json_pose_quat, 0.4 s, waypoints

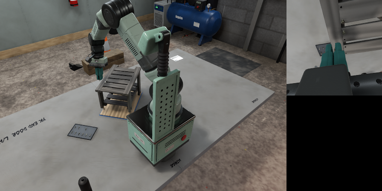R 457 70 1012, -12 14 -98, -78 -63 0, 6. Camera -491 473 1644, 63 -48 -61, -62 -79 -2
{"arm": {"position": [0.457, 0.070, 1.012], "rotation": [0.039, -0.899, 0.427, 0.085], "gripper": 0.006}}

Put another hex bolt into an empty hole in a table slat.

{"arm": {"position": [0.482, 0.002, 1.001], "rotation": [0.071, -0.888, 0.431, 0.146], "gripper": 0.000}}
